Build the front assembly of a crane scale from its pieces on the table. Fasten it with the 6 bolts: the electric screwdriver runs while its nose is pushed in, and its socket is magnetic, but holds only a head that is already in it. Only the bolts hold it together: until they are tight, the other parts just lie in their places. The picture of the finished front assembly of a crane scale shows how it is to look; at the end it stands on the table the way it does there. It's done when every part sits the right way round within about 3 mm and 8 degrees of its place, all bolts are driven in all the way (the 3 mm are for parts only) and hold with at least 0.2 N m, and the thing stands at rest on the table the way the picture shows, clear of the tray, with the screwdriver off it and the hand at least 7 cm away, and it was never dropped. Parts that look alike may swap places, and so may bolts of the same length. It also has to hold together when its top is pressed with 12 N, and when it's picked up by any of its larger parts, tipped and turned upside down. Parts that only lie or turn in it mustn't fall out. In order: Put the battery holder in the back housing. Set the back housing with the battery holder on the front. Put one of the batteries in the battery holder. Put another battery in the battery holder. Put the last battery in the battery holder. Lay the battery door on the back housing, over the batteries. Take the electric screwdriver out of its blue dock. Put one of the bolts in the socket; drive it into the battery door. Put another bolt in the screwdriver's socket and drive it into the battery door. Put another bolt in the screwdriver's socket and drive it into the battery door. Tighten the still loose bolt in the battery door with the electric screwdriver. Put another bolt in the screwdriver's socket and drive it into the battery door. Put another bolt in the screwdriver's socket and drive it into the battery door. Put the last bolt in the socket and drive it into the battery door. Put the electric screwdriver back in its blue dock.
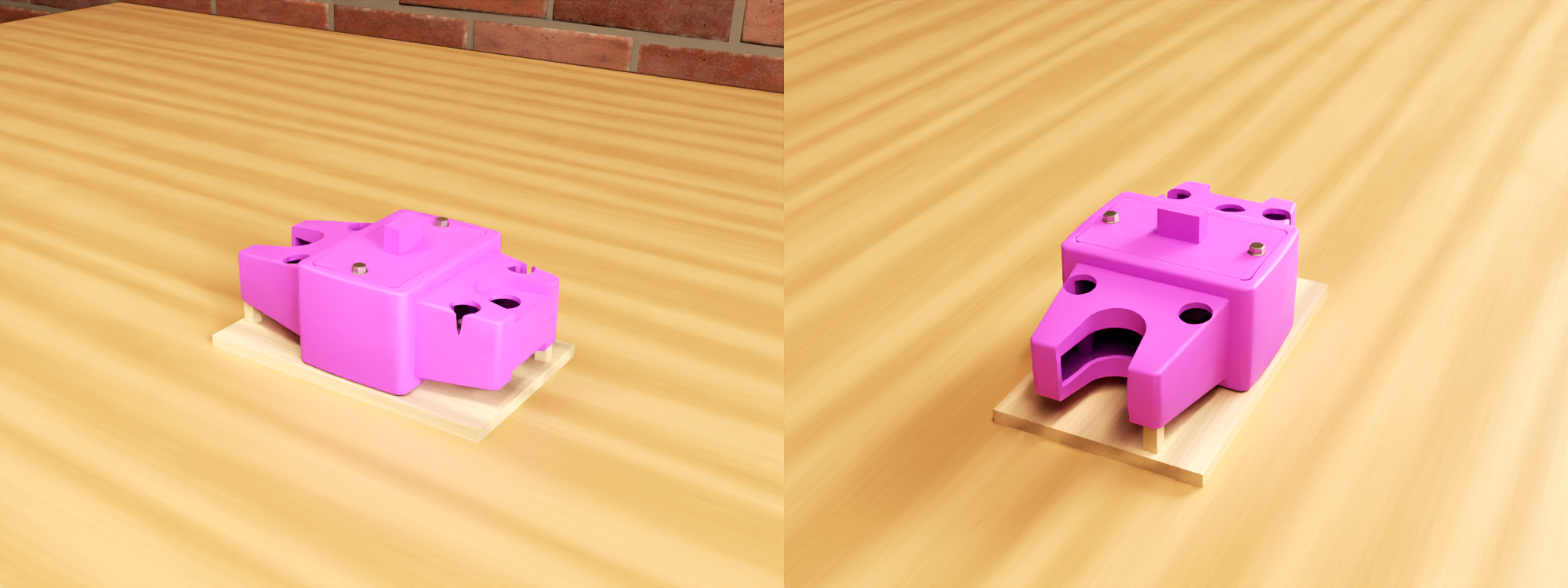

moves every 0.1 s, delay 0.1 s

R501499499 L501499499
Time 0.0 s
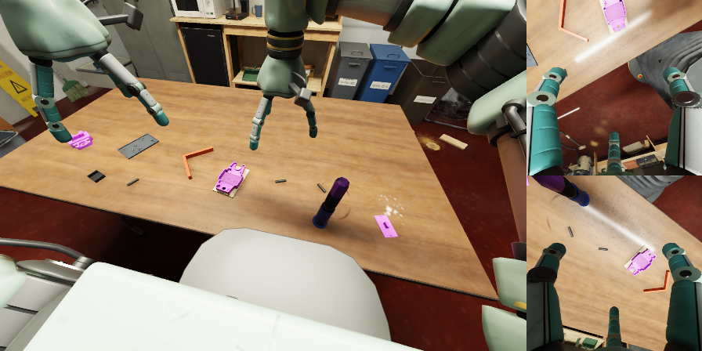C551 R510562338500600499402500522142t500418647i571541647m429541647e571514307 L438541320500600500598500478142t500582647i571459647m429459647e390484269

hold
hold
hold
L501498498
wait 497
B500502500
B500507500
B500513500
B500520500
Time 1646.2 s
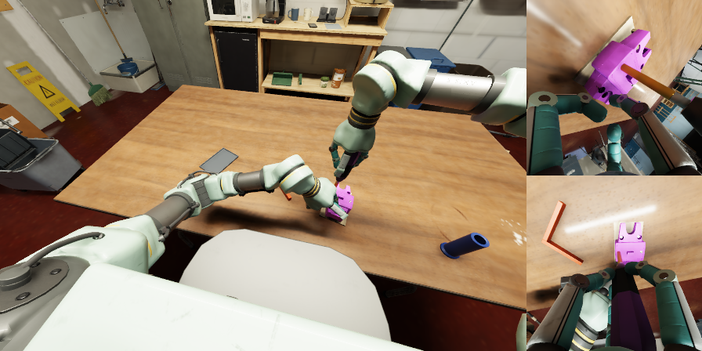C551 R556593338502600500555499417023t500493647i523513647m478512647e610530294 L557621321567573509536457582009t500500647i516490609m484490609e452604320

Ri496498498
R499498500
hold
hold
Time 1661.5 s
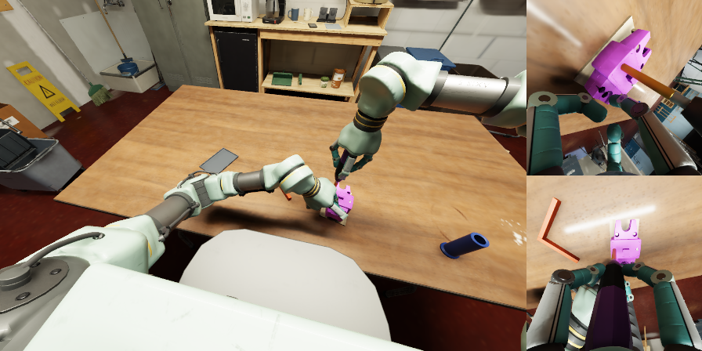C551 R558593334502600500555499417031t500476646i519511646m479512646e613530292 L557621321567573509536457582009t500500647i516490609m484490609e452604320

Ri501501500
Rt500501500m500499500
Rt500503499i499500499m502498499
Rt500504499i497498499m504496499
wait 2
Rt500503499i499499500m503497499
Rt500502499m501498499
Ri501500500
Rt500501499i501501500m500498499
Rt500501500
Rt500503499i499499500m502497499
Rt500505498i495497498m505496498
Rt500506498i494496498m507495498
Ri496497498m506496498
Rt500504499i497498499m504496499
Ri499499500m503497499
Rt500503499i499500500m502497499
Rt500502499i501500500m501498499
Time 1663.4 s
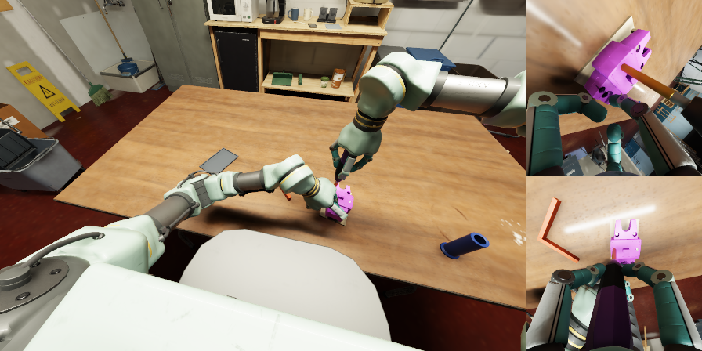C551 R558593334502600500555499417030t500477646i519511646m480512646e613530292 L557621321568573509536457582009t500500647i516490609m484490609e452604320

Ri501500500
Rt500501500i501500500m500499500
hold
Rt500502499i499499499m502497499
Rm502498499
Rt500502499i499499500
Rt500503499i498499500m503497499
Rt500505499i496498499m505496498
hold
Rt500504499i497498499m504496499
Rt500503499i499499499m503497499
Rt500502499m502498499
Ri501500500m501498499
Rt500501499
Rt500501500
hold
Rt500503499i498499499m503497499
hold
Ri499500500m502498500
Rt500502499
Rm501498499
Rt500501500i500499500m501498499
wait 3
Rm501499500
L500500500501501502500
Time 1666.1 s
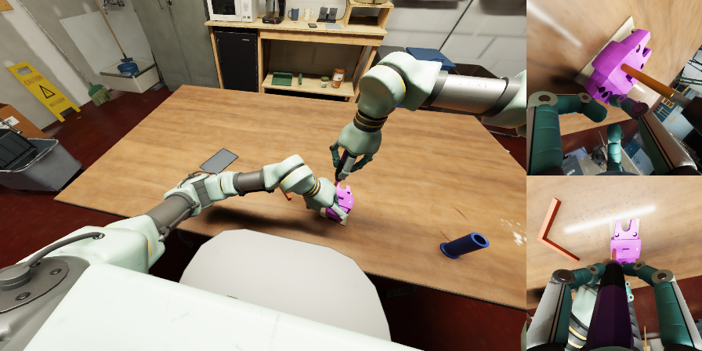C551 R558593334502600500555499417031t500476647i520511646m479512646e613530292 L557621321567573509536457582009t500500647i516490609m484490609e452604320

R500499498 L500502500502502504500
L500502500503504505500
Ri500501500 L500502500504504506500e505484510
R500499499 L500502500503504506500e505481512
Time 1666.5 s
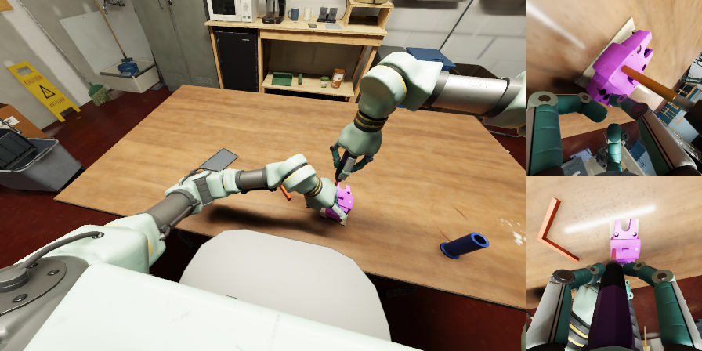C551 R559593334502600500555499417031t500477647i520511646m479513647e613530291 L557622322564576509541456580009t500500647i516490609m484490609e454602322

L500501500503503505500
hold
Ri500499500 L500501499
L499505500
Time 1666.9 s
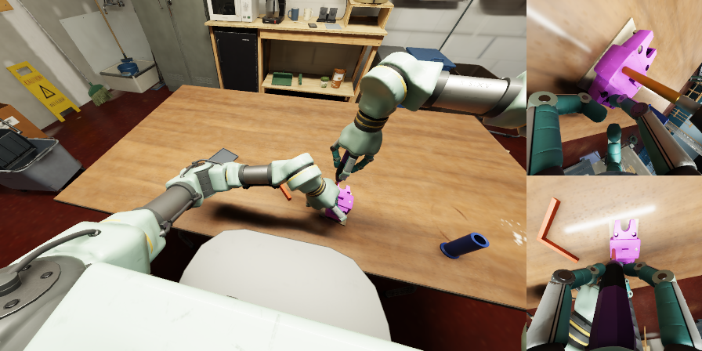C551 R559593334502600500556499417031t500477647i520512646m479513647e613530291 L557623322560579509546456577009t500500647i516490609m484490609e455596325

L499509499
hold
hold
L499506500499500501500
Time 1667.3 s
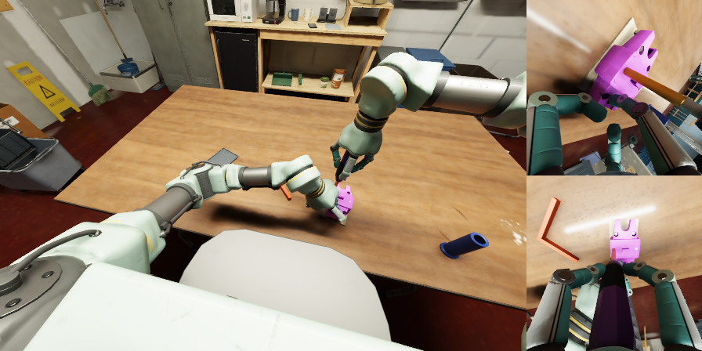C551 R557595335502600500554499416031t500477647i520512646m479513647e611532291 L556626323561579508547455576009t500500647i516490609m484490609e453599327

hold
Lt500501500
hold
Lt500501501
hold
L499500499
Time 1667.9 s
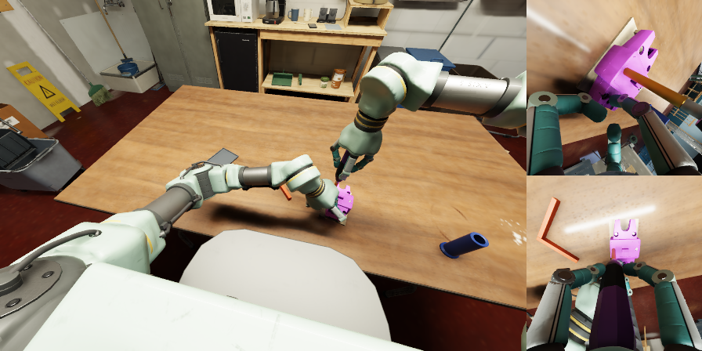C551 R557595335502600500554499416031t500477647i520512646m479513647e611532291 L556626323561579508548456576009t500500646i516490609m484490609e453599327

L499491499
L500485499
L501485499
hold
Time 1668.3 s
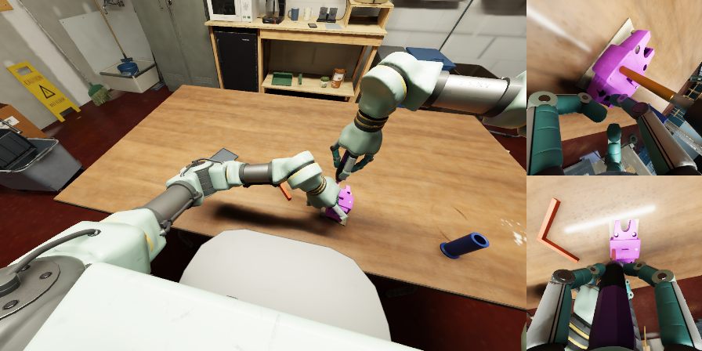C551 R559593334502600500556499417031t500477647i520512646m479513647e613530291 L558621322560579509546456577009t500501647i516490609m484490609e456596325

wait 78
L499499499
R499499498 L499500499
L498502498
L498504499
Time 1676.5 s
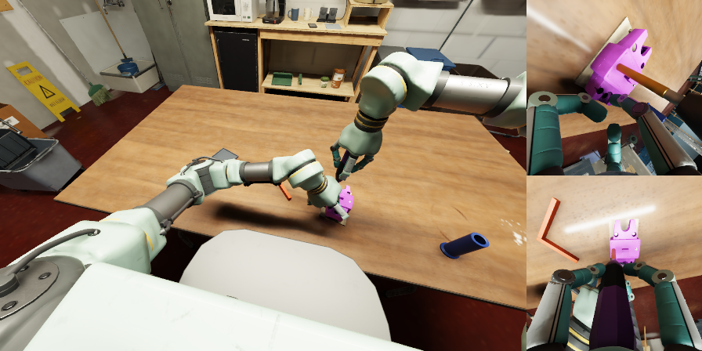C551 R559593334502600500556499417031t500477647i520512646m479513647e613530291 L558621322560579509546457577009t500501647i516490609m484490609e456595326

R499498499 L498504499
L498504499
L498503498
L498502498
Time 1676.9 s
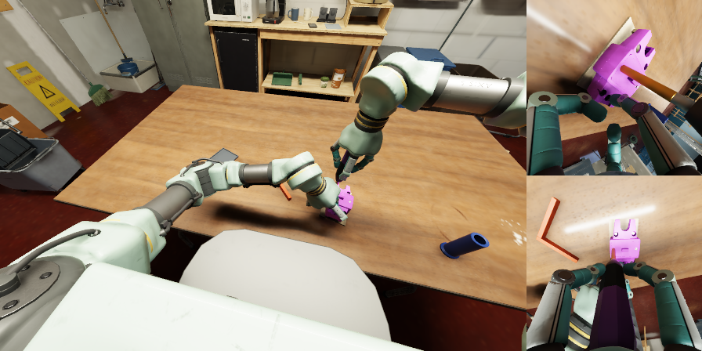C551 R559593334502600500556499417031t500477647i520512646m479513647e613530291 L558623322560579509546457577009t500501647i516490609m484490609e456596325

hold
L498504499
L498508499
L498508499
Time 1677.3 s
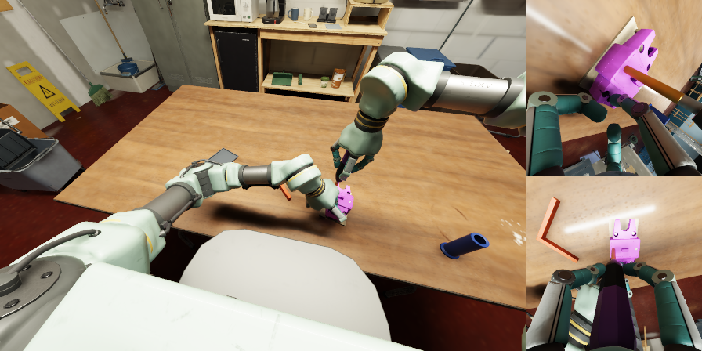C551 R559593334502600500555499417031t500477647i520512646m479513647e613530291 L557624321560579509546457577009t500501647i516490609m484490609e455597325

hold
R499499500 Lt500499499
hold
hold
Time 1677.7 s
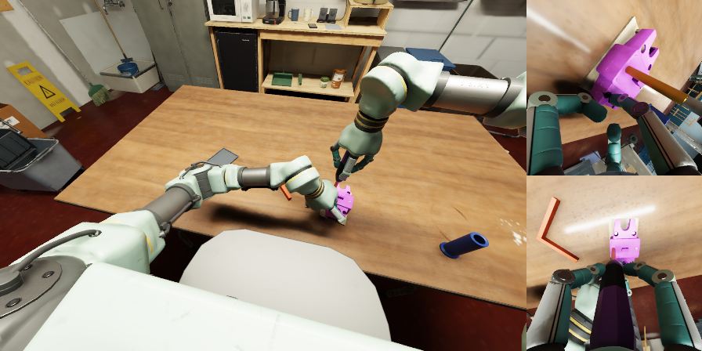C551 R557595335502600500554499416031t500477647i520512646m479513647e611532291 L555626322561579508548455576010t500501647i516490609m484490609e453599327

L499505499
Lt500498500
hold
Rt500503499i497498499m505497498
R499499500t500507497i492496497m509494496
Rt500508497i491495496m510494495
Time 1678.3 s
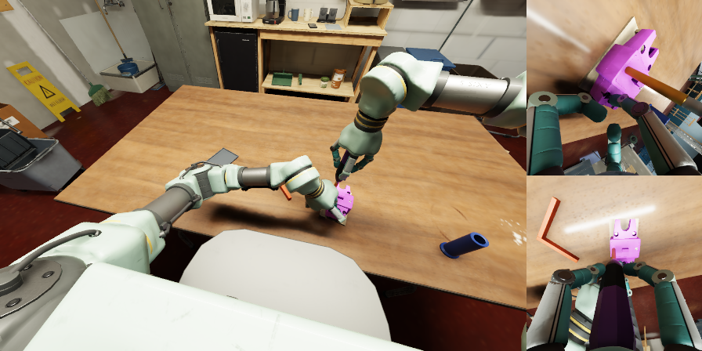C551 R557595335502600500554499416031t500477647i520511646m479513647e611532291 L555626322561579508547455576009t500500647i516490609m484490609e453599327

R498498500t500508497
R498496499m509494496
R500495498
R501494499
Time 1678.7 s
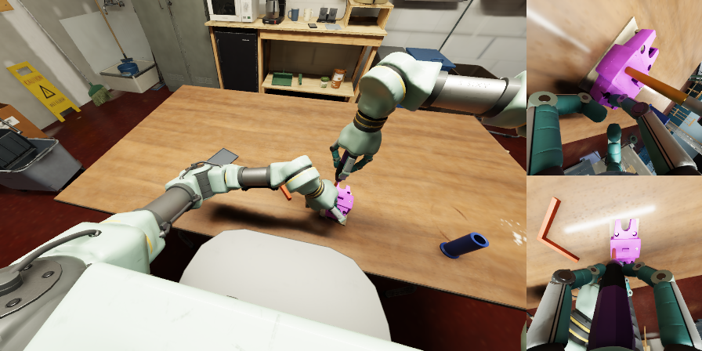C551 R556595335502600500554499416029t500478646i519511646m481512646e610532291 L555626322561579508547455576009t500500647i516490609m484490609e453599327

R501494500
R499494501m509493496
R499494500
R498493499 Lt500498500
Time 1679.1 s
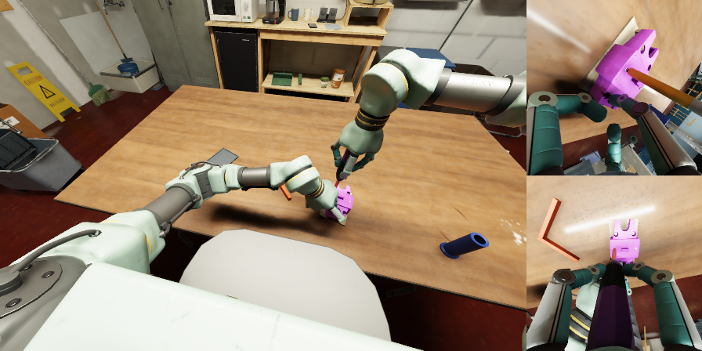C551 R559592334502600500555499417028t500478646i519511646m481512646e613529291 L557624322561579509546455577009t500500647i516490609m484490609e455598325

R499492499
R500493500
hold
Lt500499499
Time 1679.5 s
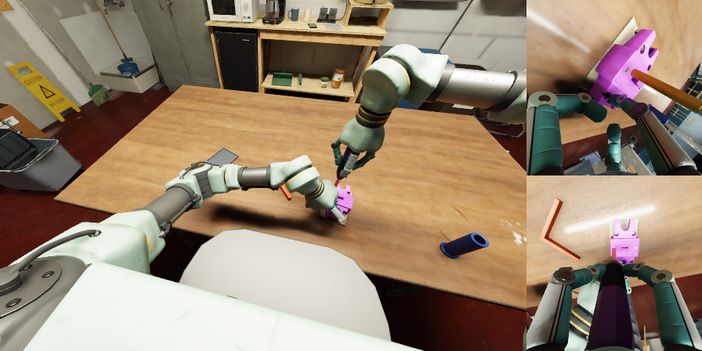C551 R557592335502600500554499416028t500478646i519511646m480512646e610530291 L555626322561579508547455576009t500500647i516490609m484490609e453599327

hold
hold
Ri493496497
R499497499
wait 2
R500496501
R502492505
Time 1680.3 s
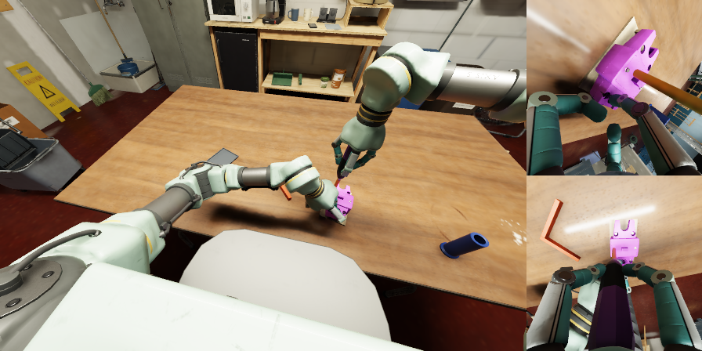C551 R557592335502600500554499416028t500478646i519511646m481512646e610530291 L555626322561579508547455576009t500500647i516490609m484490609e453599327

R503490507 L499500498
L499489497
L498481496499500501500
L496479495500501500500
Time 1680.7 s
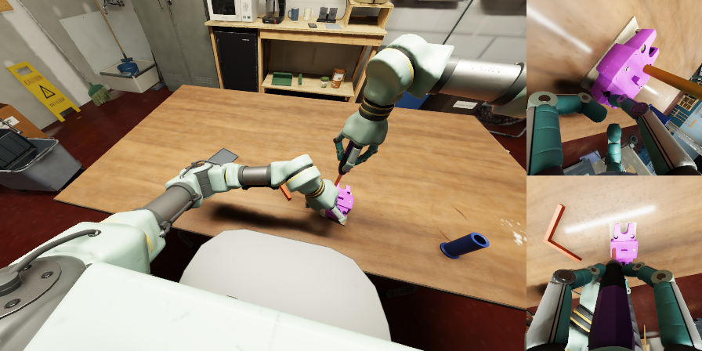C551 R560588337502600500555499417028t500478646i519511646m481512646e612526291 L557622321560579509546457577010t500499646i516490609m484490609e455595326

R499497498m508492495 L488483493500504500500t500501500
L478485492500508500500
L470485491500512500500
Rt500508497m509493496 L465486490500514500500
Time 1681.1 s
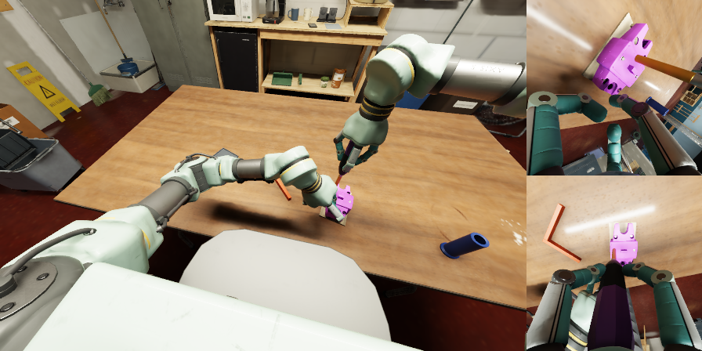C551 R560588336502600500555499417028t500478646i518511646m480511646e612526291 L552617319560580505551457574009t500500646i516490609m484490609e452593327

L466487489500514500500
L469488490499512500500
Ri494495498 L478490492499509500500
L488494495500505500500
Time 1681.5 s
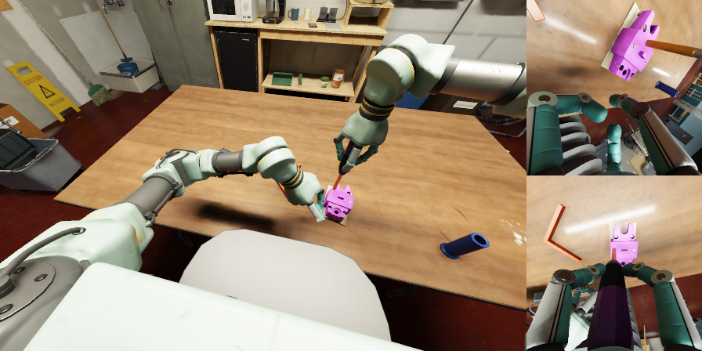C551 R558589337502600500554499416029t500478646i518511646m480511646e610528290 L538614316560579493564457564009t500500646i516490609m484490609e439591332

hold
L499499498500501500500
Ri493495497
hold
